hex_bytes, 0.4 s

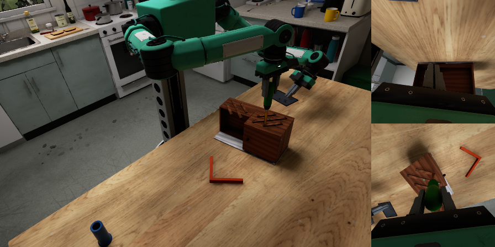R 260 461 738, 1 100 -1, -88 0 -48, 34. L 456 664 1015, -64 72 -25, 38 1 -93, 2. Base. Camera 1544, -6 61 79, 100 10 0

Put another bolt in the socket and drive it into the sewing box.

8007FF80C800800800FF05639F189F80A4A4811FFF800800800
